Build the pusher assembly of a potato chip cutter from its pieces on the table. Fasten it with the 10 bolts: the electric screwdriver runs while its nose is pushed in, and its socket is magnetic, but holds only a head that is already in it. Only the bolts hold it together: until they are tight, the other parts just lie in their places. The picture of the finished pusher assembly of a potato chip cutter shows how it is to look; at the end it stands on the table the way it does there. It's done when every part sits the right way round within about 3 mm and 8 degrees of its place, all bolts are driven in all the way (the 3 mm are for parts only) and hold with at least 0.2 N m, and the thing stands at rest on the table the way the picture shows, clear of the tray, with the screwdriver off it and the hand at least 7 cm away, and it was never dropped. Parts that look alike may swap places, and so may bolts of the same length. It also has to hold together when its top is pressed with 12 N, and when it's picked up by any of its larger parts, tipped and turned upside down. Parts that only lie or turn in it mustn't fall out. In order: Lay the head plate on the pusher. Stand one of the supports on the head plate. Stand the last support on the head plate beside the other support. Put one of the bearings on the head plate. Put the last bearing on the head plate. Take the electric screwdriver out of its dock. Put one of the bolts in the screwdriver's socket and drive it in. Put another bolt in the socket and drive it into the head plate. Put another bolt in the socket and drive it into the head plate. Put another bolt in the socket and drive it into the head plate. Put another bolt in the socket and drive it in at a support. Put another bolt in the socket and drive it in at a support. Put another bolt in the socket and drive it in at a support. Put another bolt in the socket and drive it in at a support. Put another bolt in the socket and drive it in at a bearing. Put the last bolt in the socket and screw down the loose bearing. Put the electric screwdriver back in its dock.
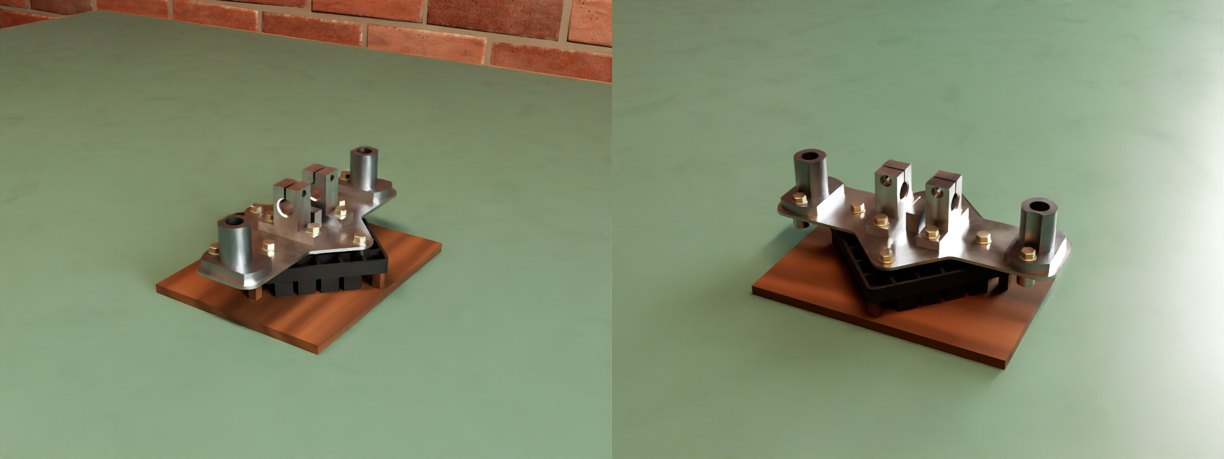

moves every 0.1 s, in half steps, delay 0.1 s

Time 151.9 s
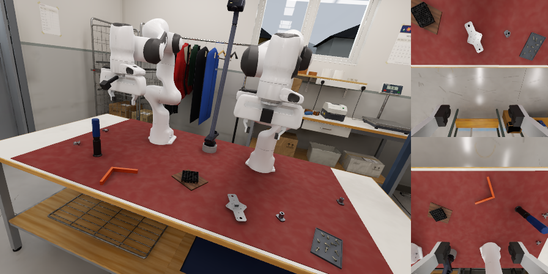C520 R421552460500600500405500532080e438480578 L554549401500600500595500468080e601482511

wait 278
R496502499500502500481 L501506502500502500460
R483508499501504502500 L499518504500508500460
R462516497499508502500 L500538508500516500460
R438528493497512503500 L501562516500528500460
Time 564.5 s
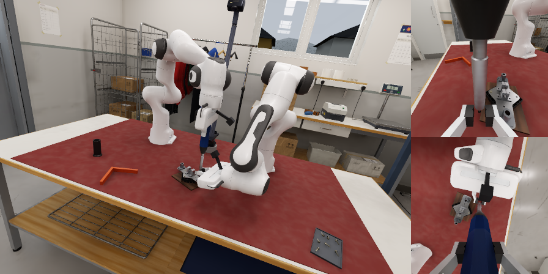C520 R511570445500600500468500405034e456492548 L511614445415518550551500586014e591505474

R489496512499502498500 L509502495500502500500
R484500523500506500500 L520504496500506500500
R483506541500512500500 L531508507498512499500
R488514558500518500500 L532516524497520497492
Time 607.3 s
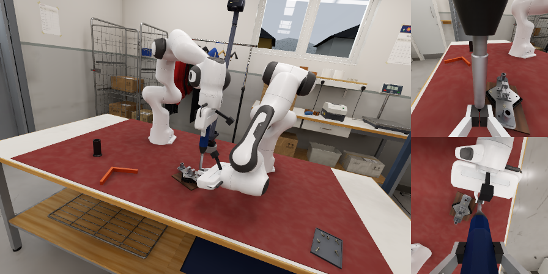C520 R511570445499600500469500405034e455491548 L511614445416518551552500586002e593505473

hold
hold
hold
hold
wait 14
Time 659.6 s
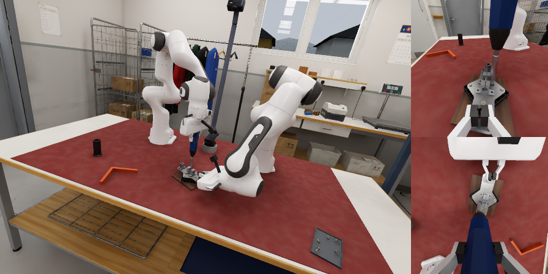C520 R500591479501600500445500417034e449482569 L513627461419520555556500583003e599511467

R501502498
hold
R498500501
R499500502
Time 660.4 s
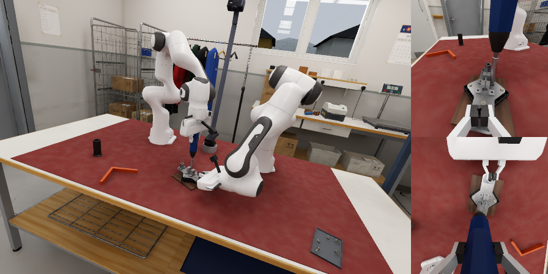C520 R501592479501600500445500417034e449482568 L513627461419520555556500583003e599511467

R500510500
R500510500
hold
hold
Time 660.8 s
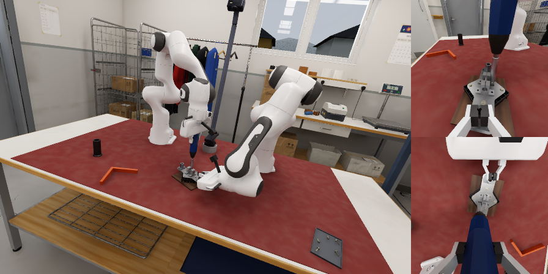C520 R501593479500600500445501417034e449483568 L513627461419520555556500583003e599511467

hold
hold
R500510500
hold
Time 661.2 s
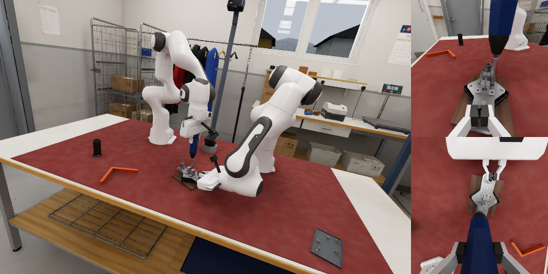C520 R501593479500600500445501417034e449483568 L513627461419520555556500583003e599511467

R499510502
hold
hold
R500510500
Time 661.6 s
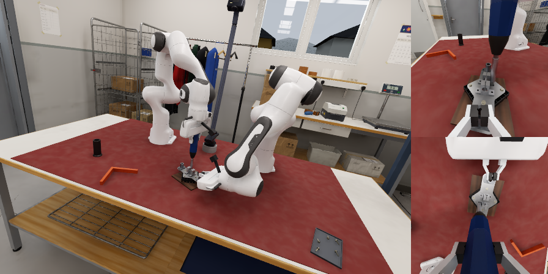C520 R501593479500600500445500417034e449483568 L513627461419520555556500583003e599511467

hold
hold
R499510502
hold
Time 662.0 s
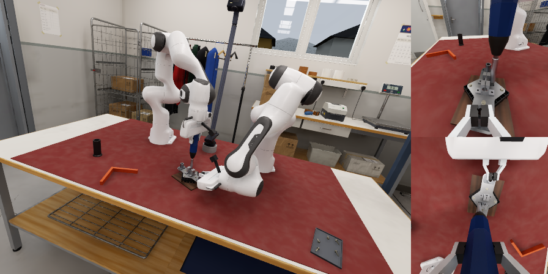C520 R501594479500600500445501417034e449483567 L513627461419520555556500583003e599511467

hold
hold
hold
R500510500
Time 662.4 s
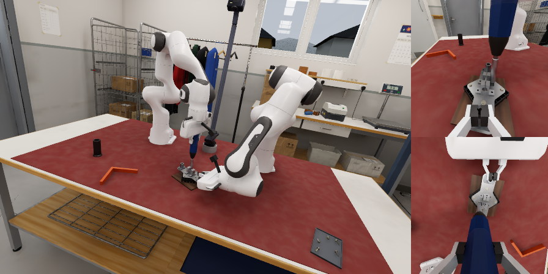C520 R501594479500600500445500417034e449483567 L513627461419520555556500583003e599511467

hold
hold
R498510501
hold
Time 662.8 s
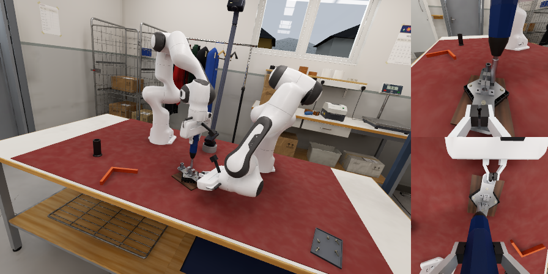C520 R501594479500600500445501417034e450483567 L513627461419520555556500583003e599511467

hold
R499510502
hold
hold
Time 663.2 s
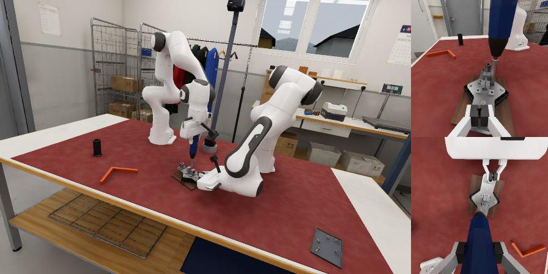C520 R501594479500600500445501417034e450483567 L513627461419520555556500583003e599511467

hold
hold
hold
hold
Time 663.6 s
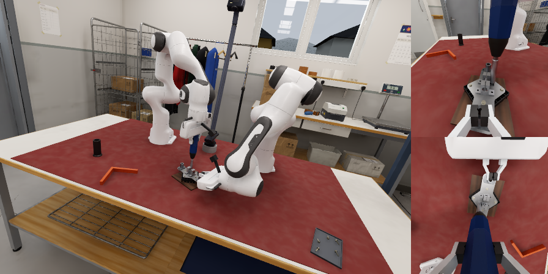C520 R501594479500600500445500417034e450483567 L513627461419520555556500583003e599511467

hold
hold
hold
hold
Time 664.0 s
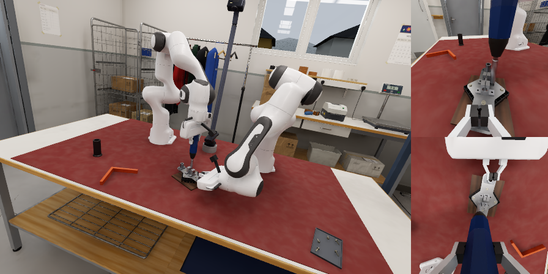C520 R501594479500600500445500416034e450483567 L513627461419520555556500583003e599511467

hold
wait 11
R500506500
R500502500
R500494500
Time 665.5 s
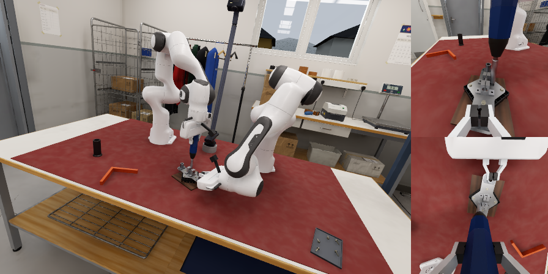C520 R501594479500600500445500417034e450483567 L513627461419520555556500583003e599511467

R499482502
R500466500
R501442498 L502504501
R506430486500498500500 L502502501
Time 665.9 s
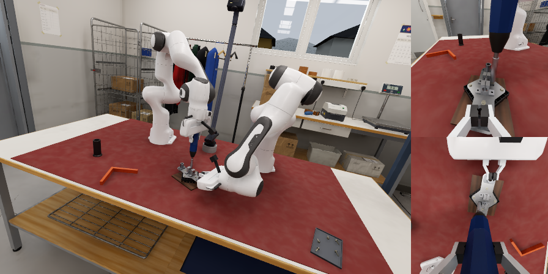C520 R501592479501600500445500417034e449482569 L513627461419520555556500583003e599511467

R510426470500496500500 L502498501
R516430449501492502500 L507488496
R523436429500488500500 L516476489
R525442415500484500500 L529468479496502501500
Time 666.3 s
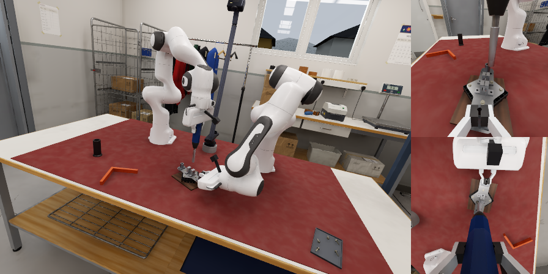C520 R503577473500600500448500415034e448482571 L514626461419520555556500583003e599510468

R524442410500482500500 L542468467490504503500
R522440412498480501500 L549470454478506504512
R519442422498480501500 L552480451462510507500
R517452437498484499500 L552488451447516511500
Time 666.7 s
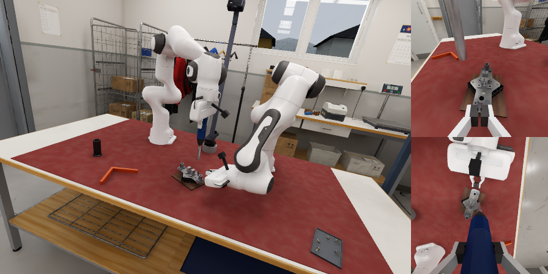C520 R508565455500600501460501409034e452486558 L522619454420524555557507582003e603504473

R514468456498490499500 L554498449435522513500
R511482474498494501500 L552500451431526512500
R505492488 L557502454431530512500
L560502457431534512500
